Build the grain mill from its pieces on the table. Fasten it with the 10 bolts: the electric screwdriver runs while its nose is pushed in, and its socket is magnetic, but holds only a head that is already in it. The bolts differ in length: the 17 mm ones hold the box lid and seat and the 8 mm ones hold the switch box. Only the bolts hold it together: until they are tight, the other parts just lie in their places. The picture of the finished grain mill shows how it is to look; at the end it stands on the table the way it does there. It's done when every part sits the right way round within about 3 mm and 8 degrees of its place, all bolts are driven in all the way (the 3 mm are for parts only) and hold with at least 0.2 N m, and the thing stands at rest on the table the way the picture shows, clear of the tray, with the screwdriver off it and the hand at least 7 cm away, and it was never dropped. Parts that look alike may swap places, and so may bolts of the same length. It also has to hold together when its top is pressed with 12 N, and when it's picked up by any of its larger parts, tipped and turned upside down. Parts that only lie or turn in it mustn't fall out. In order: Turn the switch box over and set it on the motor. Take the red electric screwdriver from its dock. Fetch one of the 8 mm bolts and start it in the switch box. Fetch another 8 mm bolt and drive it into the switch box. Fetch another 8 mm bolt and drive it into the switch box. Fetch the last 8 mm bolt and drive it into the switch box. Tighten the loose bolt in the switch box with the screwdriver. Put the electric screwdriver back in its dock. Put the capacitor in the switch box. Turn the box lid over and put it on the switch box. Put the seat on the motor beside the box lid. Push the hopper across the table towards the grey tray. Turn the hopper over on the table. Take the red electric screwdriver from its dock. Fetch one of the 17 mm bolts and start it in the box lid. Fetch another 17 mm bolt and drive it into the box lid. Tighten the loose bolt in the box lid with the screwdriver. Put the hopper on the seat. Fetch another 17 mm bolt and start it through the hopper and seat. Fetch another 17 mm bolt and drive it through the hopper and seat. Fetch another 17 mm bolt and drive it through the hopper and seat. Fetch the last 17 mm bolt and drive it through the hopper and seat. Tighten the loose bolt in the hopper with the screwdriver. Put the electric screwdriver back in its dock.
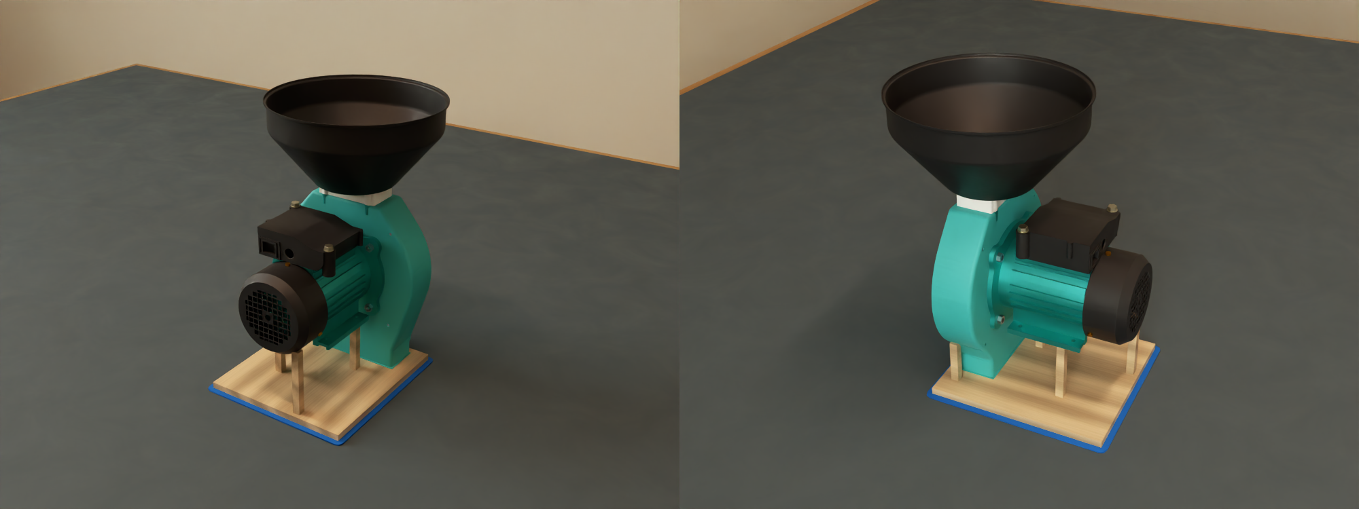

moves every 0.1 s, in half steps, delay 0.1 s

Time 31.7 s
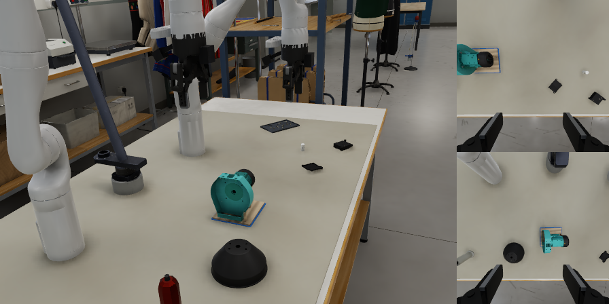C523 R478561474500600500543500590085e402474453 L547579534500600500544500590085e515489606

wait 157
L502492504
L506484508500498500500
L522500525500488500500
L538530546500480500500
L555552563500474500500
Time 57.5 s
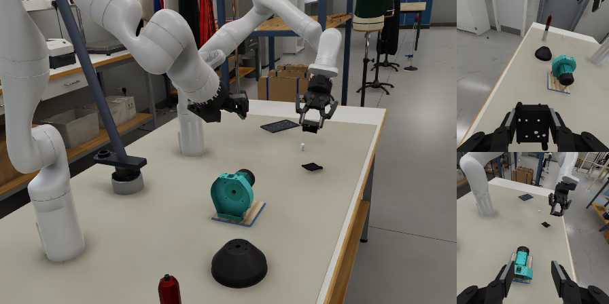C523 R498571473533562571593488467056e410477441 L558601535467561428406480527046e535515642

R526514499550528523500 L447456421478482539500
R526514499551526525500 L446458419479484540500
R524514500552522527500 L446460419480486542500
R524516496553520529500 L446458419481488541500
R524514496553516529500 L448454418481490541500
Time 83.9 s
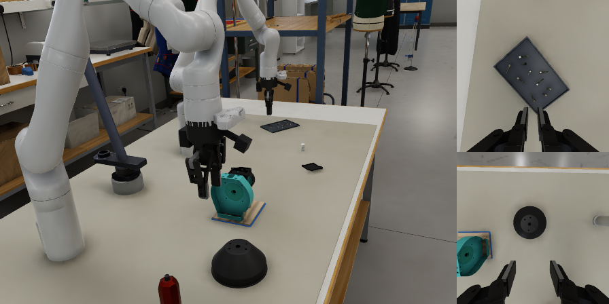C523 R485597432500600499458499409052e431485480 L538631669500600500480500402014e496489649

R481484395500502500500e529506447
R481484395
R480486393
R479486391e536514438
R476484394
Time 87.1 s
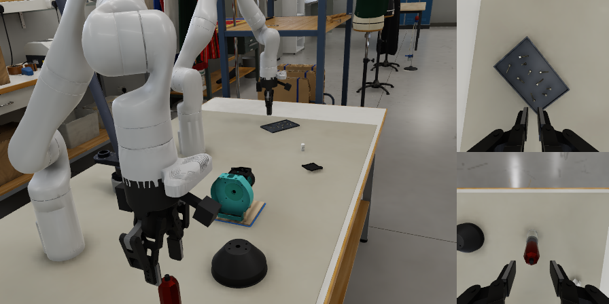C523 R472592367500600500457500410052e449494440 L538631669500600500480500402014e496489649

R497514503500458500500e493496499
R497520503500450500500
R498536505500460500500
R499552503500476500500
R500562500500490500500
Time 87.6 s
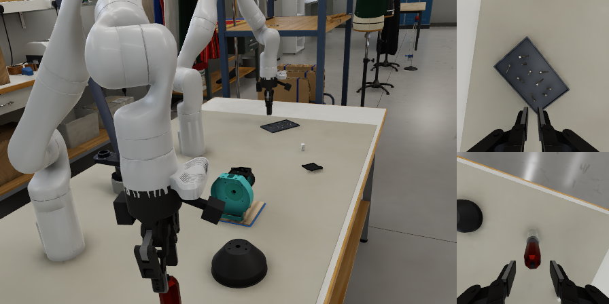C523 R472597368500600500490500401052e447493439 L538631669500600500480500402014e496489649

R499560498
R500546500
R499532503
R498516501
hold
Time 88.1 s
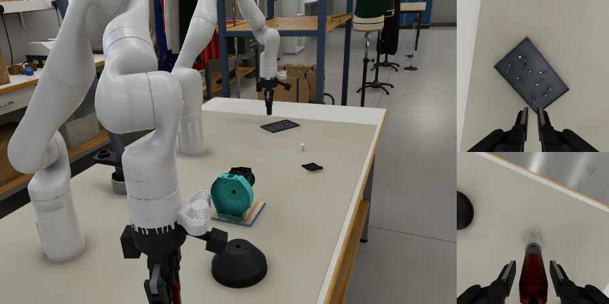C523 R471610368500600500494500400052e451497436 L538631669500600500480500402014e496489649

hold
hold
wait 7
R500500500500500500460
R500500500500500500460
R500500500500500500460
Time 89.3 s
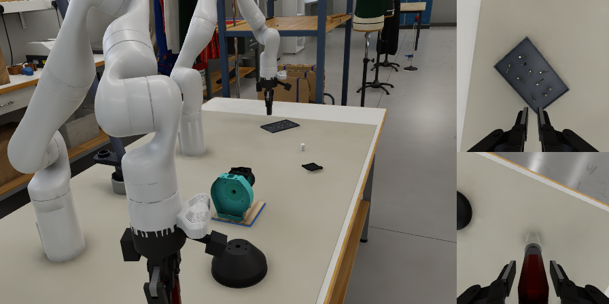C523 R471611368500600500494500400047e451497435 L538631669500600500480500402014e496489649

R500500500500500500464
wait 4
R500498500
R500486500
R500468500e494492511
R499444498
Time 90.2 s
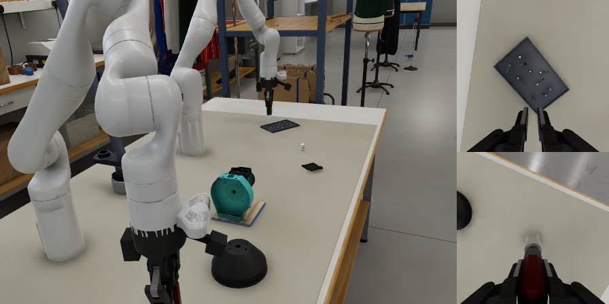C523 R471610369500600500494500400030e450496436 L538631669500600500480500402014e496489649

R501426497
R502416499
R503414501
R500414500e479484512
R500414500
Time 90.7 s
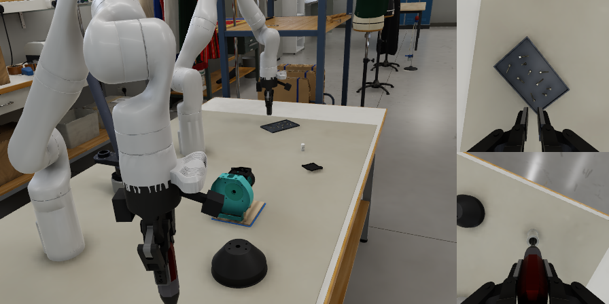C523 R471592368500600500494500400030e445491439 L538631669500600500480500402014e496489649

R500422500
R503432501
R500450500
R499466498
R499482498
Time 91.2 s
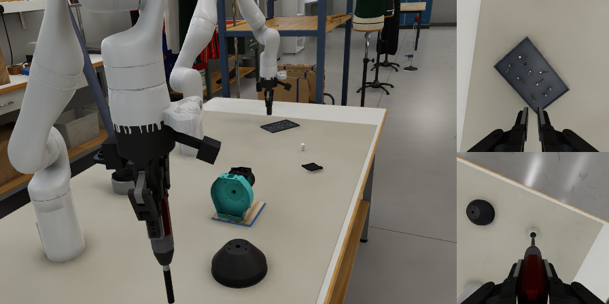C523 R471573369500600500494500400030e440488440 L538631669500600500480500402014e496489649

hold
hold
hold
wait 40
L502490499500504500500
L504480500500508500495
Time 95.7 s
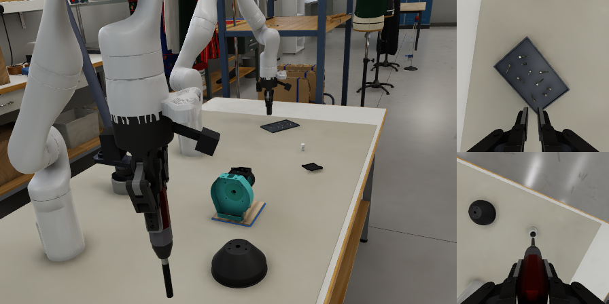C523 R471571368500600500494500400030e440488440 L538631669500600500480500402014e496489649

L519486503500522500500
L533504500500540500500
L545518497500552500500
L549520502500556500500
L544526500500550500500
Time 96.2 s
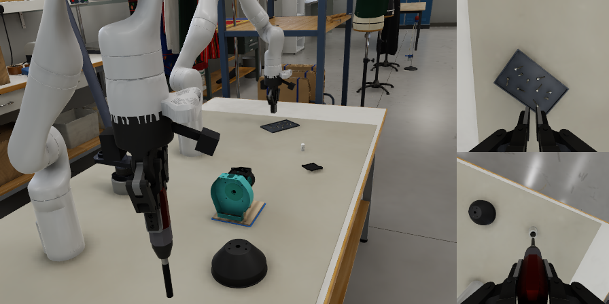C523 R471571368500600500494500400030e440488440 L545630669500600500455500411009e497491651

L534532498500538500500
L519532498500522500500
L509526500500510500500
L501516502
hold
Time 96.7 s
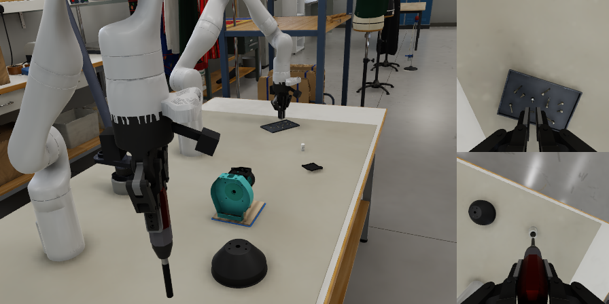C523 R471571368500600500494500400030e440488440 L552637669500600500431500428009e504498657

hold
hold
L500498500
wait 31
L500508500
L501520502500502500500
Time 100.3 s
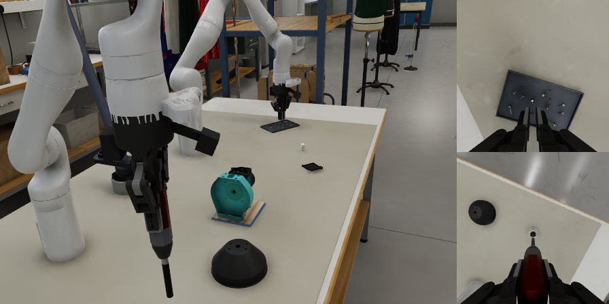C523 R471571368500600500494500400030e440488440 L552638669500600500431500428009e505498657

L500528500
L502526499500502500500
L502522499
L500520500
L500512500
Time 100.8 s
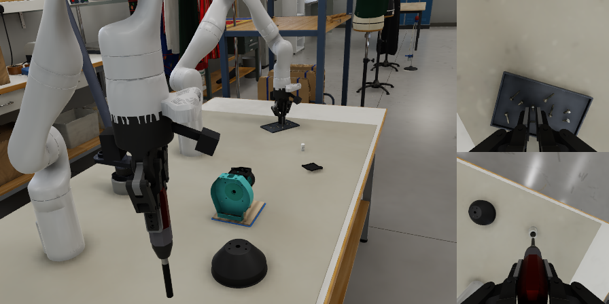C523 R471571368500600500494500400030e440488440 L553644669499600500430499429009e508501659

L500504500
hold
hold
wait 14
L500504500500500500495
hold
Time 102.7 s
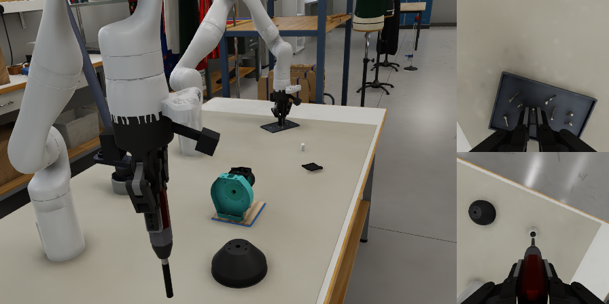C523 R471571368500600500494500400030e440488440 L553645669500600500430500429009e509502659

hold
hold
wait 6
L499498498500502500500
L499486498500504500500
L499480498500514500500
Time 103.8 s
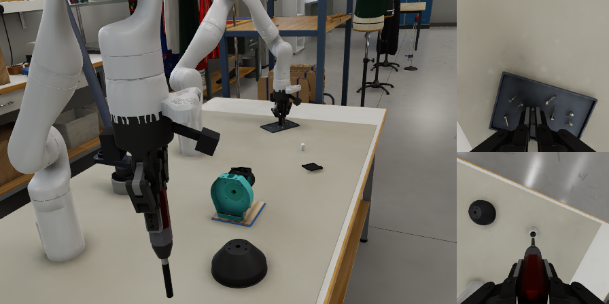C523 R471571368500600500494500400030e440488440 L553645669500600500429500429006e508502659

L498486496500532500500
L495500494500538500500
L495508494500528500500
L498512496500516500500
L499516498
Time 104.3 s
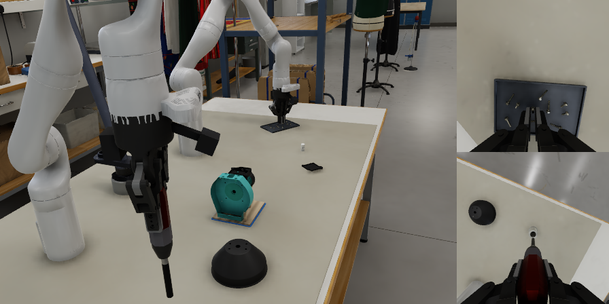C523 R471571368500600500494500400030e440488440 L552643668500600500415500447006e506501660

L500512500500502500506
hold
hold
hold
hold
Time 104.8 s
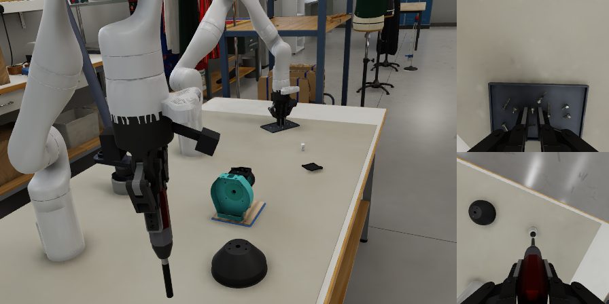C523 R471571368500600500494500400030e440488440 L552645668500600500413500450012e507502661

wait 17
L499502503
L494500507500498500496
L495500509
L496502506
L501504502
hold
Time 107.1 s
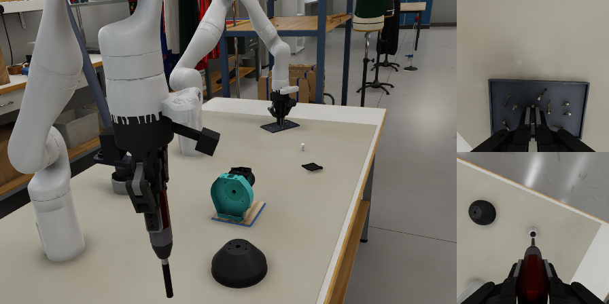C523 R471571368500600500494500400030e440488440 L551645669500600500414500449006e506502662

hold
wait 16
L500504500500500500495
hold
hold
hold
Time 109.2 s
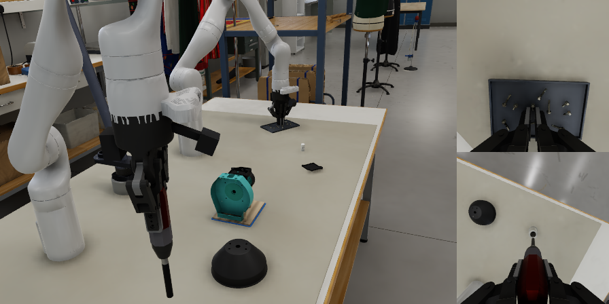C523 R471571368500600500494500400030e440488440 L551645669500600500414500449002e506502662

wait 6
L500502500
L500492500
L498478501
L501468502
L501470502
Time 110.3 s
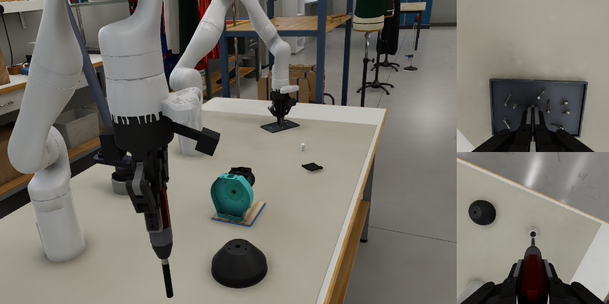C523 R471571368500600500494500400030e440488440 L551643669500600500414500449002e505501661

L500482500
hold
hold
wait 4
R502492504 L499492498
R502482510 L501476497
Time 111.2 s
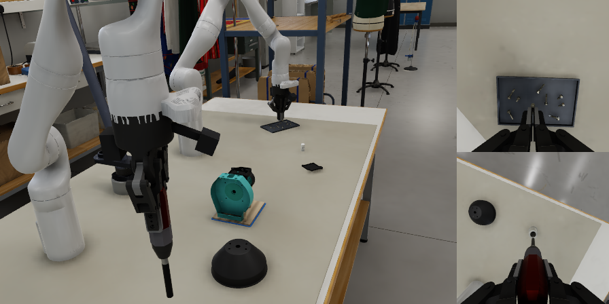C523 R471571368500600500494500400030e440488440 L551639669500600500414500449002e503499660

R506478532 L499464483497506503500
R507486565500498500500e477480552 L494464459493512510500
R512494594 L496472432491518513500
R508496606 L499478410488524517500
R505496608 L498486398484528518500
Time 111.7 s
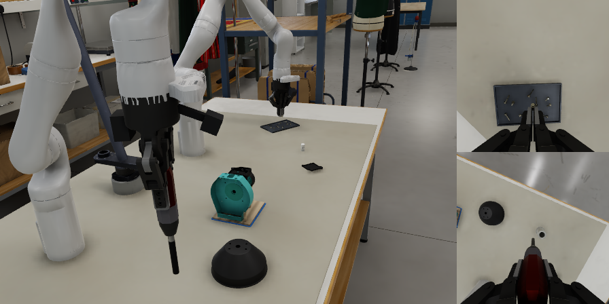C523 R473568381500600500495500400030e435484449 L551631661495600497410494456002e501496657

R505496608 L496488394482528519500
R507494609500498500500 L497486392480526518500
R507496609e440482538 L497486392480526518500e541526499
R509494608 L493488393479526516500
R511494607 L492490394479526516500
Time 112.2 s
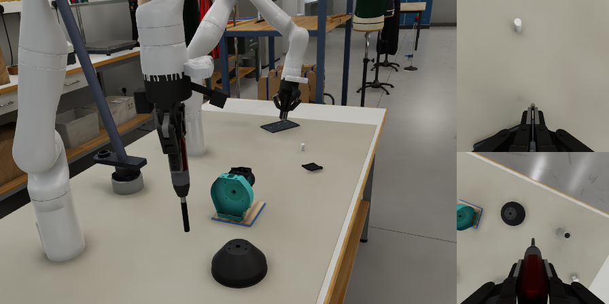C523 R475568409500600499496499400030e417477463 L550627634477596484405475482002e510499654

R511492607501498502500 L494488395478526514500
R509494608 L494486395475526513500
R509496608 L495484397475524513500
R510496610502498499500 L493484398475524513500
R510494610 L491484399473524512500
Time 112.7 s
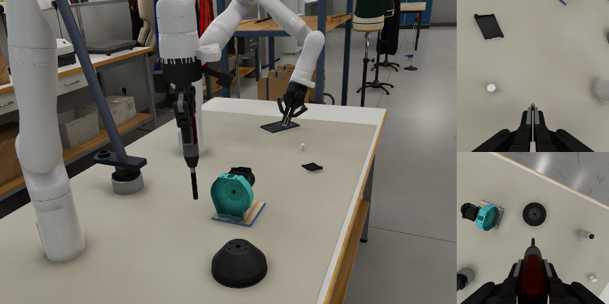C523 R477567438500600499496499400030e405475466 L549624606461588473408462511002e522507652

R505494608 L486486401472522511500
R507494607e493500519 L477484405472522511500
R509494608500498500500 L467482407472520511500
R511496607 L460484411471520509500
R510494605 L453484416469520510500
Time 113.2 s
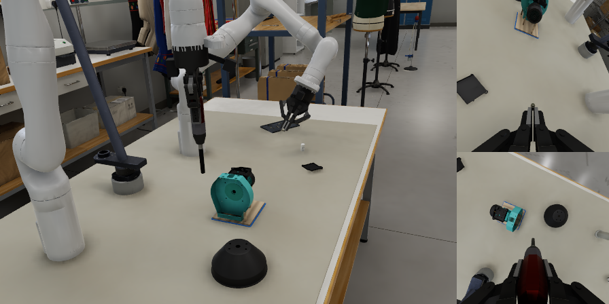C523 R480566466500600500497500400030e402475469 L545620581446575463417459539002e534517648

R510494605 L448482418469518510500
R509494608 L443482423468516508500e527546507
R510494610500498500500 L438482425468516506500
R511494611e518516555 L431484430466516507500
R511494611 L426484433466514507500
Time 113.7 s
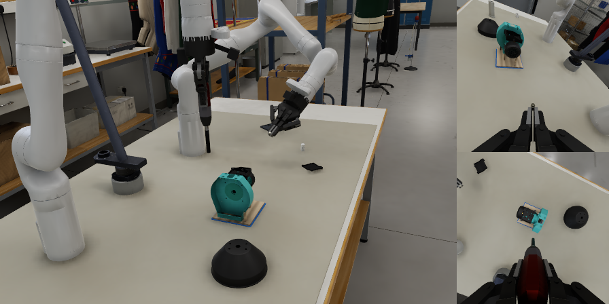C523 R482564495500600499498499400030e406477479 L531616559434560455429468563002e542528648

R510496610502498499500 L423484436466512507500
R510498599 L421484437466512507500
R508504580 L417484439466510507500
R506510552 L417486439468510506500
R504516524 L418486440469508503500
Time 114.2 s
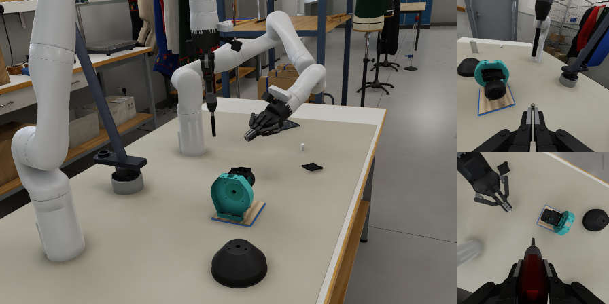C523 R485564521500600500499500400030e411482493 L510612541424540448439486578002e549543648

R504514505 L425492446473506503500
R500508500 L436500454481502502500
L451506465
L466508478
L482506490
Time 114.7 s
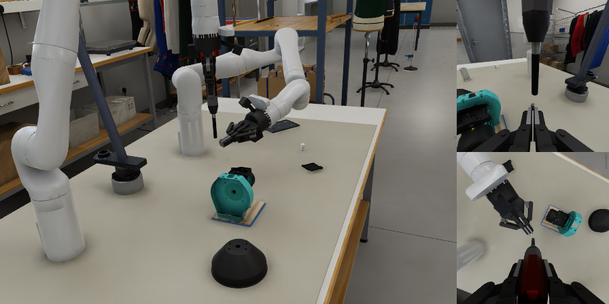C523 R485567525500600500499500400030e412483495 L492611528421527446444501583002e555557643

L494504496
L497502499500500500500
L500502500
hold
hold
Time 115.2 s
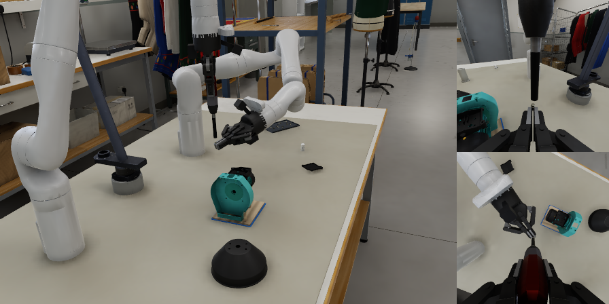C523 R485567525500600500499500400030e412483495 L489611526421527445444501583002e556558641

hold
hold
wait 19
R502498499500506500500
R502498499500518500500
R502498499500532500500e496504515
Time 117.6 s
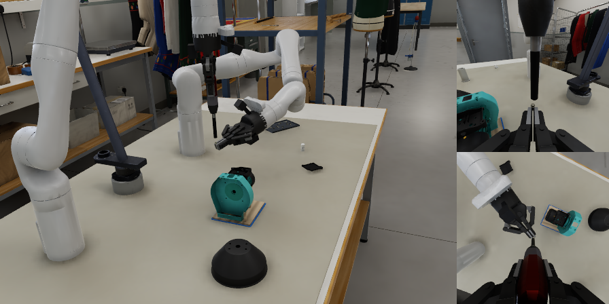C523 R485567525500600500496500400030e412483495 L489612526421527445443501582002e556558641

R500498500500546500500
R500498500500556500500
R500500500500558500500
R500500500498558501500
R500500500498558501500
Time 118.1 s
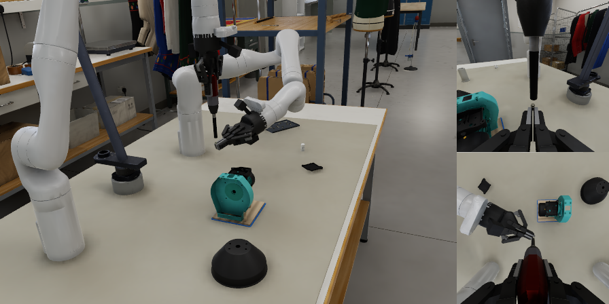C523 R485567524500600500452500412030e411484498 L489612526421527445443501582002e556558641

R500500500500556500500
R498500501500554500500e492506517
R498500501500548500500
R500498500500536500500
R499498498500522500500
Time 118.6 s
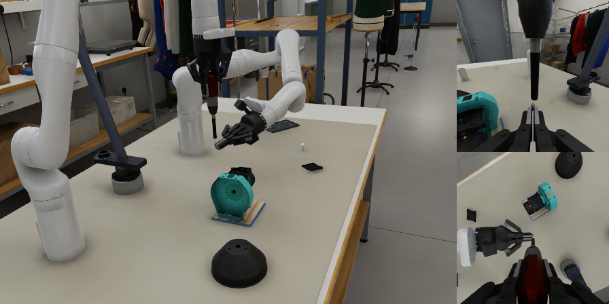C523 R485567525500600500417500445030e410485502 L489612526421527445443501582002e556558641

hold
R500498500
hold
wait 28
R500500500
R502506499
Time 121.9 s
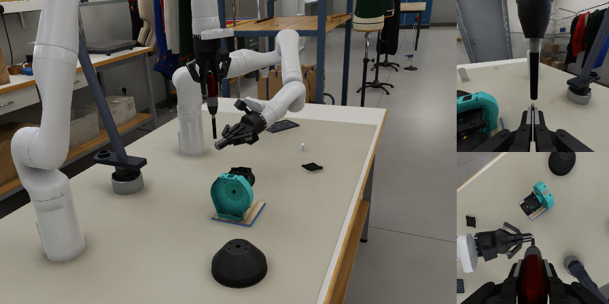C523 R485567524500600500413500450030e409486503 L489612526421527445443501582002e556558641

R504510498
R503512497 L500498500
R501508497
R499504498
R500502500
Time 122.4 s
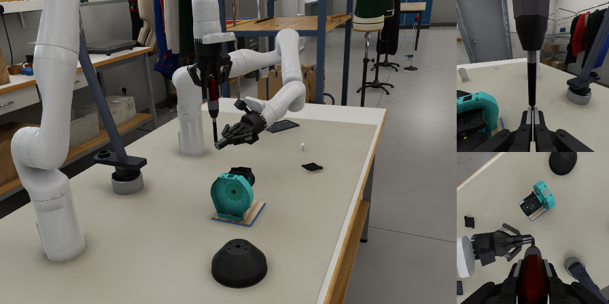C523 R486570524500600500413500450030e410486503 L489611526421527445443501582002e556557641

R500502500
R500504500500494500500 L500500500
R498504501500470500500e508490474
R497502499500444500500e517482451
R497502499500430500500e523480439
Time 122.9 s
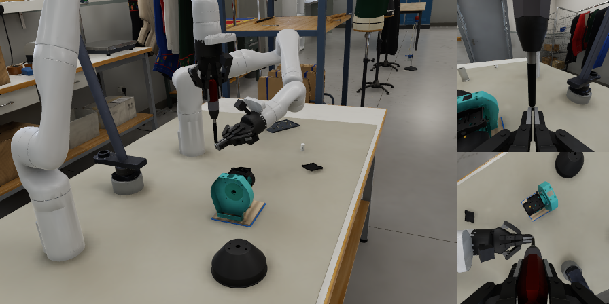C523 R486570524500600500426500433030e411484498 L489612526421528445444501583002e556557641

R498502501500428500500e526484442
R498500501501430502500e526488446
R498502501501430502500e528492450
R500502500503430501500e526494451
R500502500503430501500e528496455
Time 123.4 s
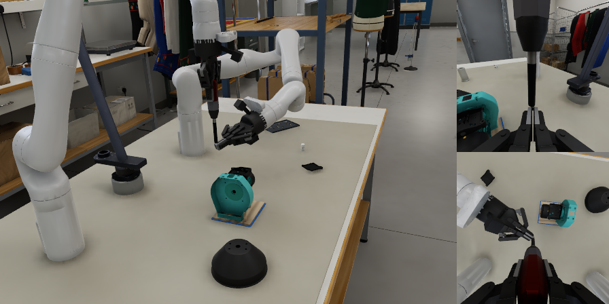C523 R485570524500600499476499403030e417481487 L489612526421528446444501583002e556557641

R500502500501430502500e530498456
R498502501500454500500e524500465
R498502501500496500500
R500502500501518502500
R500502500501514502500
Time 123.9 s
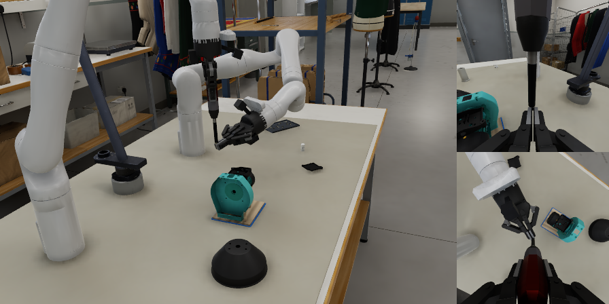C523 R485570524501600500510499401030e422481478 L489612526421528445444501583002e556557641

hold
hold
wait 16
R500498500
R498494501500506500500
R498488501500516500500
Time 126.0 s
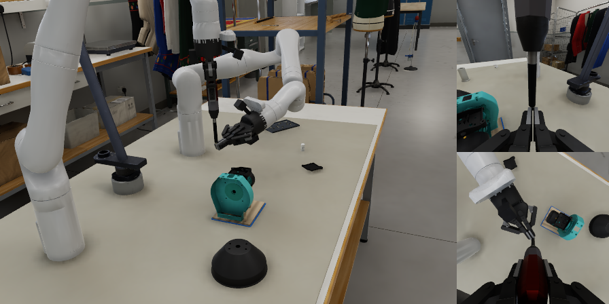C523 R485570524500600500507500400030e422481478 L489612526421528445444501583002e556557641

R498484501500532500500
R500484500500550500500e481498522
R500488500500564500500e473500537
R502490499500570500500e471502542
R503492501500570500500e472504545
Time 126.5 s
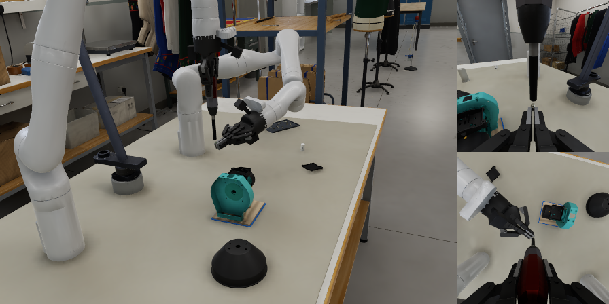C523 R485568524500600500471500404030e419481482 L489611526421527445443501582002e556558641

R501494502499570498500e474508549
R501496502497570499500e475510551
R500496500500566500500e477512552
R502498499500548500500
R502498499500526500500
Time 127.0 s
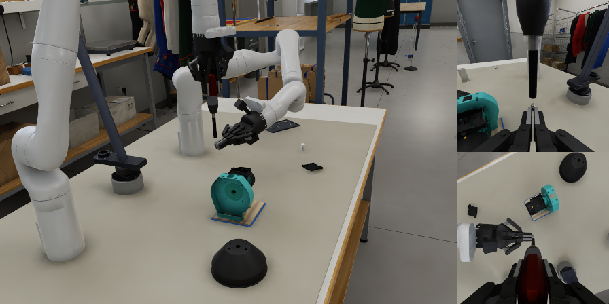C523 R485566524500600500420500440030e412483495 L489611526421527445444501583002e556558641

R502500499
hold
R502498499500500500500
hold
hold
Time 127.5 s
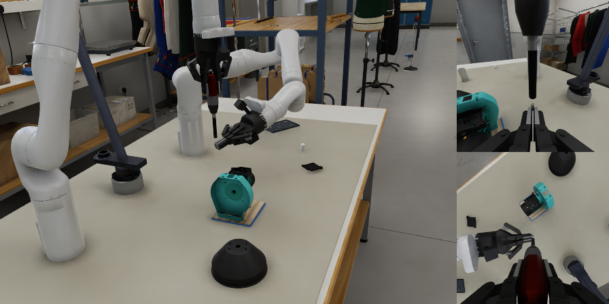C523 R486567524500600500413500450030e412483497 L489611526421527445443501582002e556557641

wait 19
R500502500
R500508500
R498514501
R498512501
R501508502
hold
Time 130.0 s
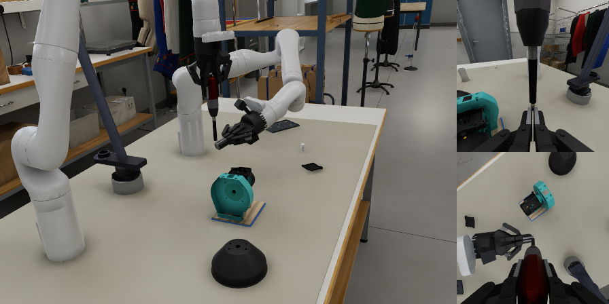C523 R486569524500600500413500450030e412484497 L489611526421527445443501582002e556557641

R499502498
R499502498
R500502500500490500500
R500500500500464500500e511492475
R499500498500440500500e521488453
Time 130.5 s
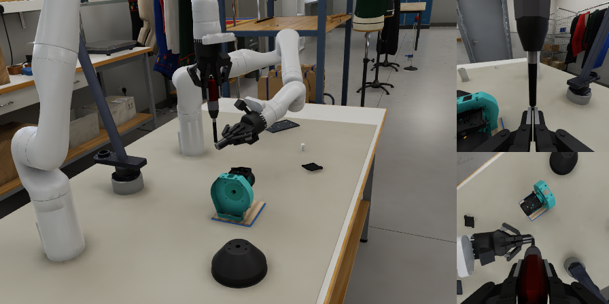C523 R486570524500600500415500448030e412484497 L489612526421527445443501582002e556557641

R499500498500430500500e525486443
R497500499500426500500e526490446
R497500499500426500500e526494451
R499500498501428502500e530496454
R501500497501430502500e530500456
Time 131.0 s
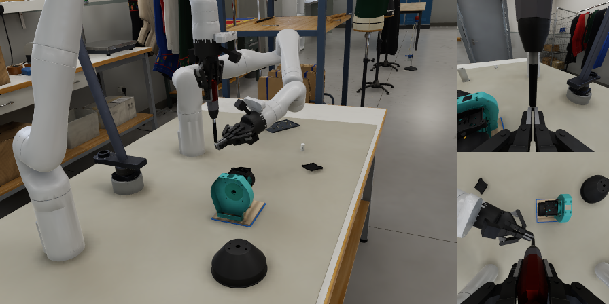C523 R485570524500600500461500408030e418481484 L489612526421527446444501583001e556557641

R502498499500430500500e530502456
R500498500500434500500e529502458
R500498500500466500500
R500498500500506500500
R501498502500520500500
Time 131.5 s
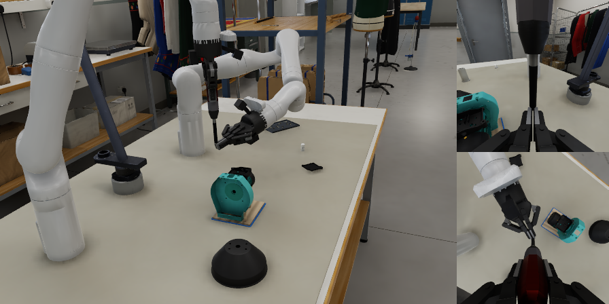C523 R485571524500600500515500401030e425481474 L489611526421527445443501582002e556557641

hold
hold
hold
hold
hold
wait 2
